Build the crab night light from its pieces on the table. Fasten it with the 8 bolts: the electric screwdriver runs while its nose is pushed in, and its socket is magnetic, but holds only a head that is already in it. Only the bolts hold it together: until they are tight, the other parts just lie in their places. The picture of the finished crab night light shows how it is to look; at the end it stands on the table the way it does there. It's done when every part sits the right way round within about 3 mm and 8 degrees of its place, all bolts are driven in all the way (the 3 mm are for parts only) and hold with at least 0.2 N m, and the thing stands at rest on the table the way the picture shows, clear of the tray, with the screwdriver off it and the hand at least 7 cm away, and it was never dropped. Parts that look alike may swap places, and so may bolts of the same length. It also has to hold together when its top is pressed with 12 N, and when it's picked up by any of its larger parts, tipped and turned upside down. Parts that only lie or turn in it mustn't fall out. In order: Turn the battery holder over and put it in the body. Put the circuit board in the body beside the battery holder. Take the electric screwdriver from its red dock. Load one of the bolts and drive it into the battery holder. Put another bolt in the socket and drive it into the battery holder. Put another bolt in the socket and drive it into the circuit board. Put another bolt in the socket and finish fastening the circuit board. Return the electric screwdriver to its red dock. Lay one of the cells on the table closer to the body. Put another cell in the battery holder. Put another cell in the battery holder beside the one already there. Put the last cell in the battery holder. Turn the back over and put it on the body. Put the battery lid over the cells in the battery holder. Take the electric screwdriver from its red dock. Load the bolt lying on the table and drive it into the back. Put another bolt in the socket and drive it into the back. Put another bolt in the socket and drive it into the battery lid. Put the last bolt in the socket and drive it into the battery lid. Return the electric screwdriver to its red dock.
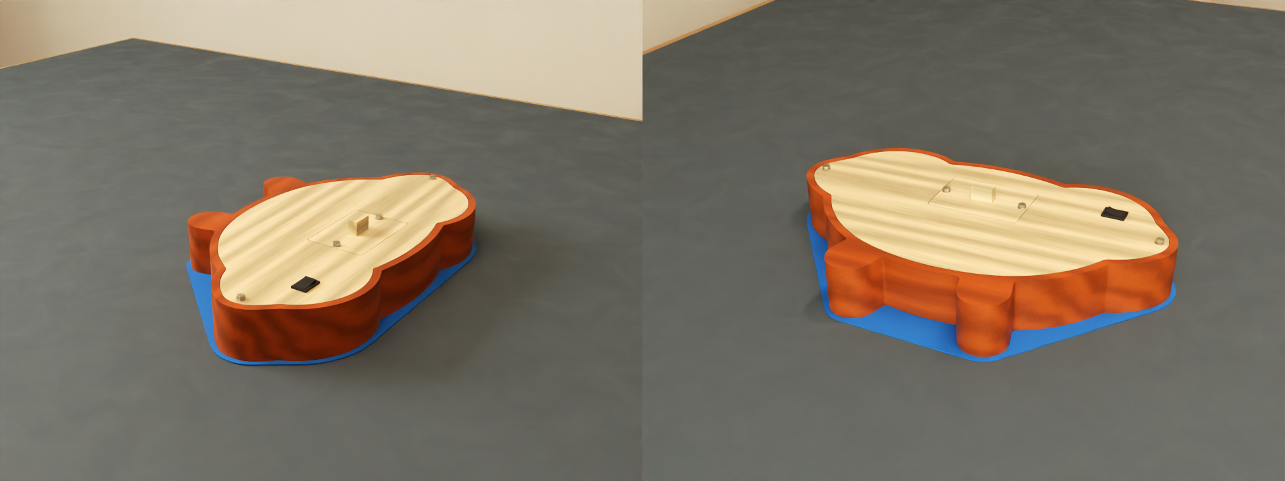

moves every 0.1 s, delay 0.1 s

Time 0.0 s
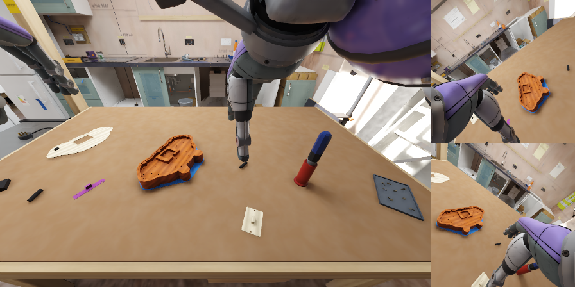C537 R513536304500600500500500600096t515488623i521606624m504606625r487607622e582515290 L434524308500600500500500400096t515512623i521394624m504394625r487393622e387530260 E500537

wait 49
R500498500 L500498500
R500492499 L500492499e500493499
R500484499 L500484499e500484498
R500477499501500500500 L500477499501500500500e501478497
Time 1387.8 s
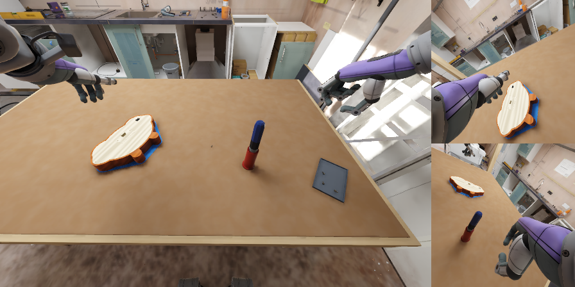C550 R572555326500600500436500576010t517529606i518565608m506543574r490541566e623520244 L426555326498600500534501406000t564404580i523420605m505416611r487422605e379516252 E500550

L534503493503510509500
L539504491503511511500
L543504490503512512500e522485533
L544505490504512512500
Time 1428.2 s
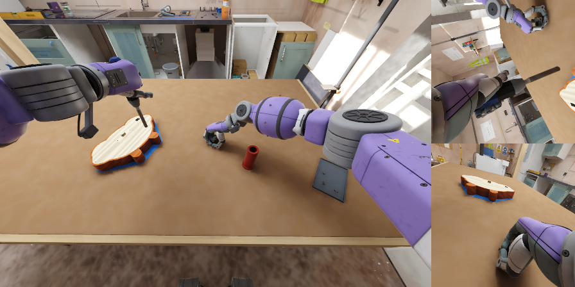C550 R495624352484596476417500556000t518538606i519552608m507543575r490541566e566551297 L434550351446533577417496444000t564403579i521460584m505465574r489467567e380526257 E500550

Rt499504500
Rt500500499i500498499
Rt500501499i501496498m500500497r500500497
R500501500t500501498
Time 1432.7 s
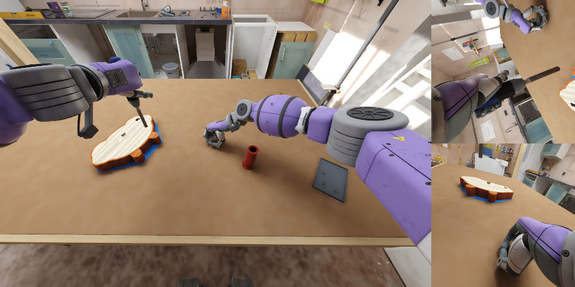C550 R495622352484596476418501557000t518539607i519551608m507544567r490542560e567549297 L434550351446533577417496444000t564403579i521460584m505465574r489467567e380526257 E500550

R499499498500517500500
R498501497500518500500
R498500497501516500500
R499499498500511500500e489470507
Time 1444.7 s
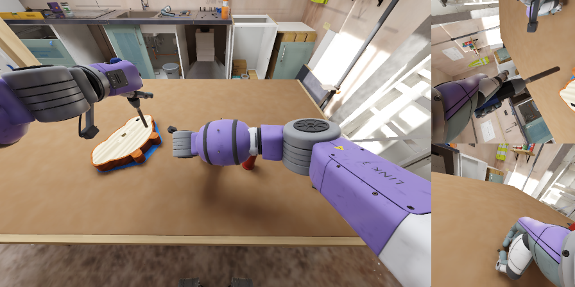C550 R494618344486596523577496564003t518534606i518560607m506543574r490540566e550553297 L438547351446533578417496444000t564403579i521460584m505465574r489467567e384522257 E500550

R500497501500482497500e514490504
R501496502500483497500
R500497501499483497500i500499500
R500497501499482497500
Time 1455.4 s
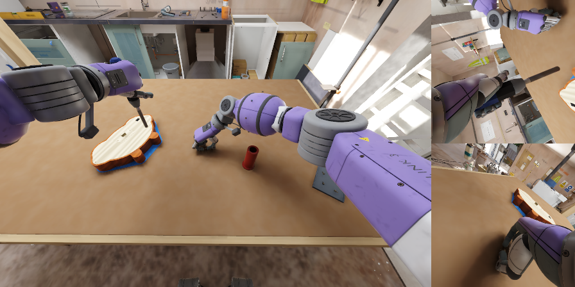C550 R492620346500600500401500485003t518533606i518560607m506543574r490540566e557548298 L438547351446533578417496444000t564403579i521460584m505465574r489467567e384522257 E500550

hold
Ri500501501
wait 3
Ri499502501
hold
R501501500
Rt500503500i500498501
R500500500t500505500i501496501
hold
Ri501495500
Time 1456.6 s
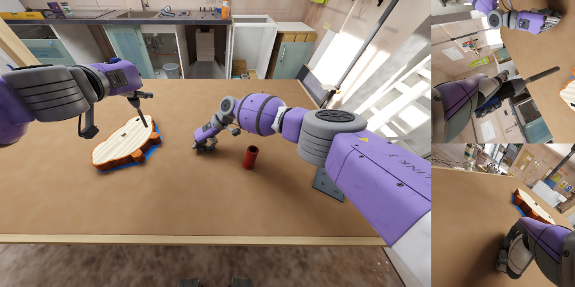C550 R492620346500600500401500485000t518536606i518559608m506543574r490540566e557548298 L438547351446533578417496444000t564403579i521460584m505465574r489467567e384522257 E500550

Ri500495500
Rt500501500i499500500
Rt500498499i500499499
Rt500500498i500498498m500500497r500500498
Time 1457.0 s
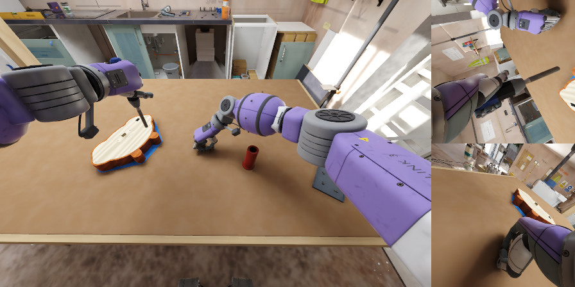C550 R492620346500600500401500485000t518538606i519555608m506543574r490540566e557548298 L438546351446533578417496444000t564403579i521460584m505465574r489467567e384522257 E500550

Rt500500499r500500497
Rt500502499i500497499m500500497
Rm500500497r500500497
Rm500500497
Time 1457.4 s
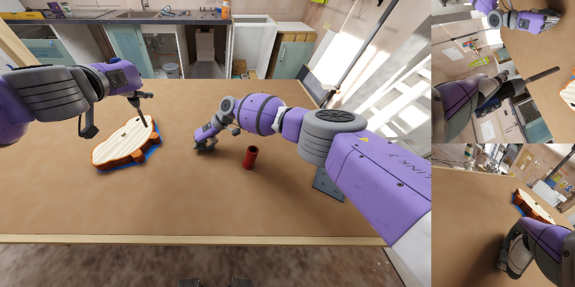C550 R492620346500600500401500485000t518537605i519554607m506543571r490540563e557548298 L438546351446533578417496444000t564403579i521460584m505465574r489467567e384522257 E500550

hold
Rt500501500i500499500m500500501r500500501
Rt500499500i500501500m500500502
hold
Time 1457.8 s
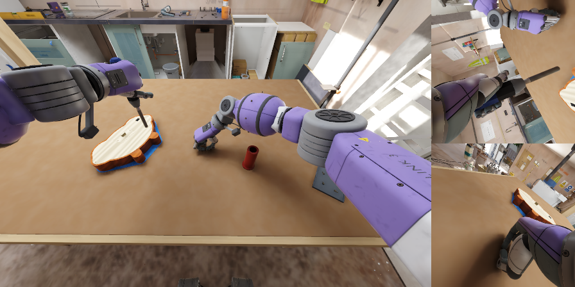C550 R492620346500600500401500485000t518537606i519554607m506543569r490540561e557548298 L438546351446533578417496444000t564403579i521460584m505465574r489467567e384522257 E500550

Rt500498500i500503500
Rt500497500
Rt500498500i499503500
Rt500499500
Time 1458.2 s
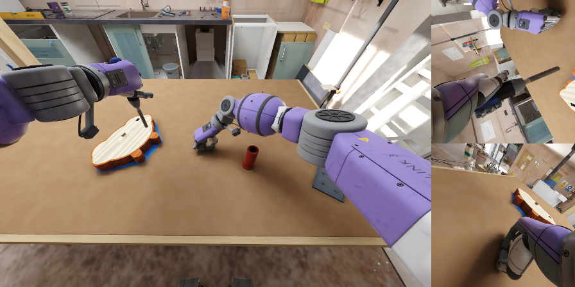C550 R492620346500600500401500485000t517535606i519556607m507543571r490540563e557548298 L438546351446533578417496444000t564403579i521460584m505465574r489467567e384522257 E500550

Rt500501500i499502500
hold
hold
hold
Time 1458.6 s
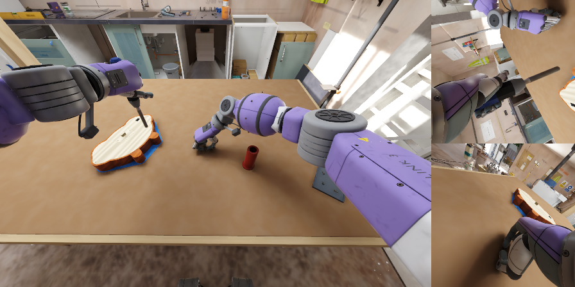C550 R492620346500600500401500485001t517535605i518558607m507543571r490540563e557548298 L438546351446533578417496444000t564403579i521460584m505465574r489467567e384522257 E500550

hold
hold
hold
hold
hold
hold
hold
Ri500499500
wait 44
R500496500
R500492502
R500490506t500499500i500502500m500500501r500500502
R499490508t500499501i500502501m500500502
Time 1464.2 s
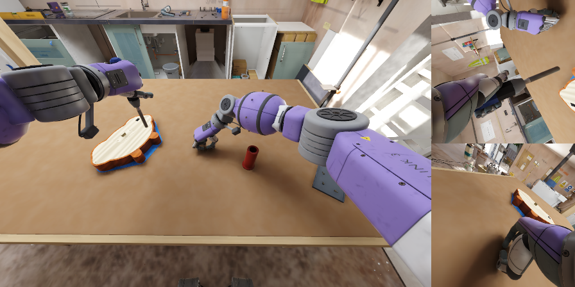C550 R492619346500600500401500485000t517535605i519557607m507543571r490540563e558547298 L438546351446533578417496444000t564403579i521460584m505465574r489467567e384522257 E500550

R499491508r500500503
R499493507m500500502
R499496504i499501500m500500502
hold
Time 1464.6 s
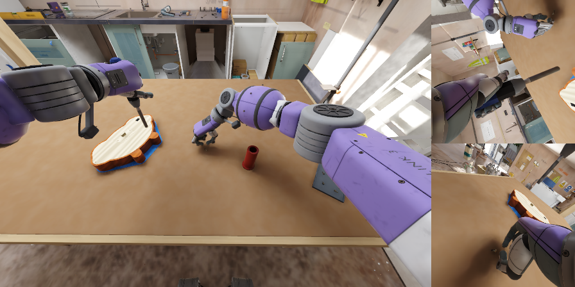C550 R492615350500600499401500485002t517534606i519559608m507543573r490540565e555546299 L438547351446533578417496444000t564403579i521460584m505465574r489467567e384522257 E500550

hold
hold
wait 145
R500502497500499500500
R501505494
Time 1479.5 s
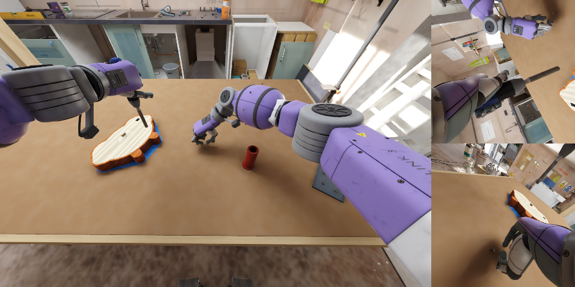C550 R491615350500600500401500485003t517534606i518560608m507543574r490540566e554546299 L438547351446533578417496444000t564403579i521460584m505465574r489467567e384522257 E500550

R502507491500499500500
R501507491500499500500
R500506493500499500500
R500506496500499499500
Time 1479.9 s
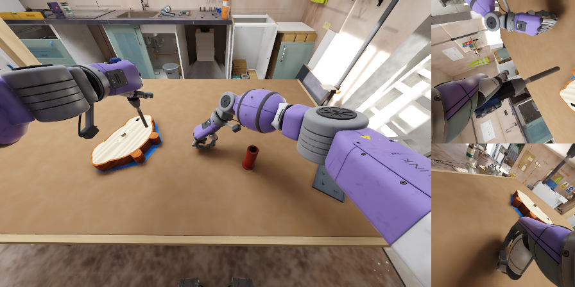C550 R492618347500600500401500484003t517534606i518560608m507543574r490540566e557547299 L438546351446533578417496444000t564403579i521460584m505465574r489467567e384522257 E500550

R501507498
R501507499
R500505500
hold
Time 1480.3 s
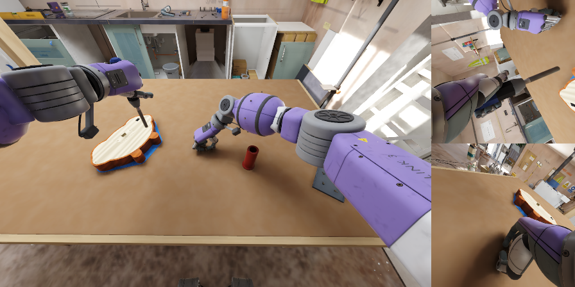C550 R492620346501600500401501483003t517534606i518560607m507543574r490540566e557549298 L438546351446533578417496444000t564403579i521460584m505465574r489467567e384522257 E500550

Ri500500501
hold
hold
Ri500501501
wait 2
Ri499501501
hold
R500500500t500502500i500498501
Rt500505500i500496501
Ri500495500
Ri501495500
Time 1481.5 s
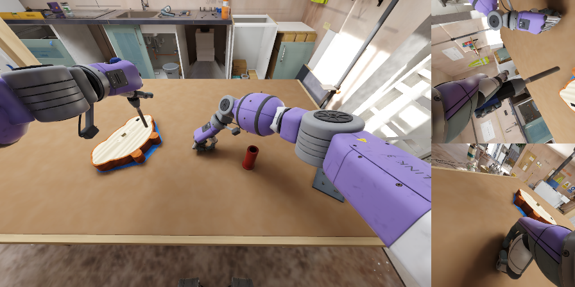C550 R492620346501600500401501483000t517536606i518558608m507543574r490540566e556549298 L438547351446533578417496444000t564403579i521460584m505465574r489467567e384522257 E500550

Ri501495500
Rt500498499i500499499
Rt500500498i500498498m500500498r500500498
Ri500499498m500500497r500500497
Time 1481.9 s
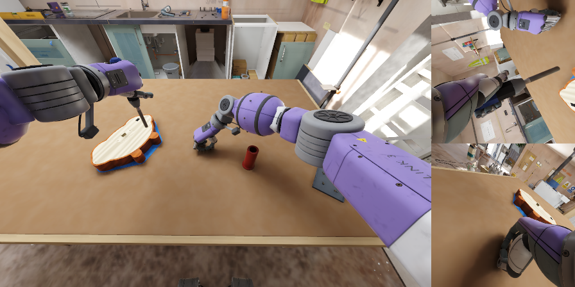C550 R492620346501600500401501483000t517538607i519554609m507543574r490540566e556549298 L438546351446533578417496444000t564403579i521460584m505465574r489467567e384522257 E500550

Rt501503499i501497500m500500497
Rm500500497r500500497
Rm500500497r500500497
Ri500498499m500500497r500501498
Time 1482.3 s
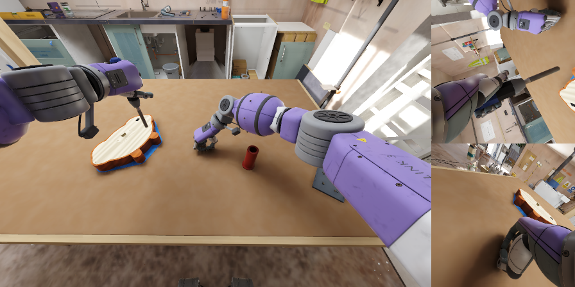C550 R492620346501600500401501483000t518537606i519554608m507543571r490540563e556549298 L438546351446533578417496444000t564403579i521460584m505465574r489467567e384522257 E500550

Ri500498499r500501498
Rr500501499
Ri500499500r500499500
Rt500499500i500501500m500500501r500499501
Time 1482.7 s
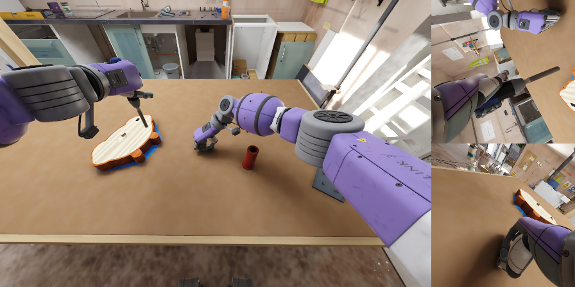C550 R492620346501600500401501483000t518539606i519552607m507543568r490541560e556549298 L438546351446533578417496444000t564403579i521460584m505465574r489467567e384522257 E500550

Ri500502500
Rt500498500i500503500
Rt500497500i500503500
Rt500496500i500505500
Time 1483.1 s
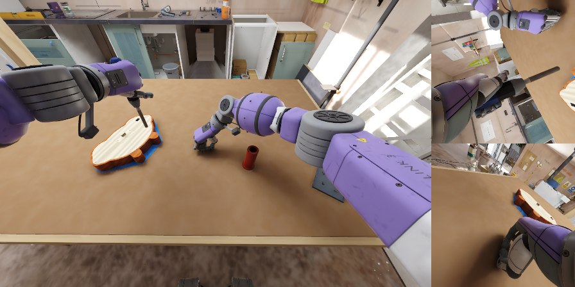C550 R492620346501600500401501483000t518538606i520553607m507543569r490540561e556549298 L438546351446533578417496444000t564403579i521460584m505465574r489467567e384522257 E500550

Rt500498500
hold
Rt500501500
Ri500500501
